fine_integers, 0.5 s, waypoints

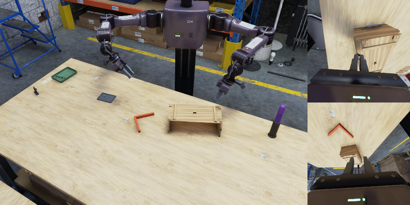R 484 -289 266, 6 64 -76, -100 9 0, 29. L 514 234 158, 14 -39 -91, 97 -11 20, 6. Base. Camera 1763 127 1189, -74 -16 -65, -18 98 -4
48448,-28885,26606,-17229,18822,6260,2878,51388,23425,15822,20734,17800,-2084,604,0,0,0

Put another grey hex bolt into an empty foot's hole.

48456,-28850,26611,-17233,18827,6255,2878,54028,27387,15451,16821,20028,-5357,13,-9,-20,4
